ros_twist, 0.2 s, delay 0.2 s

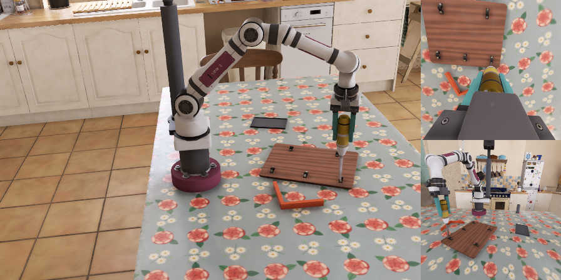R 466 -104 176, 3 7 -100, 92 -40 1, 36. Camera 45 -1306 819, 1 89 -46, 100 -4 -7

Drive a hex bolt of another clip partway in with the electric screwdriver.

twist: {linear: {x: 0.004, y: -0.001, z: -0.002}, angular: {x: 0.00, y: 0.00, z: 0.00}}
gripper: {position: 0.026}
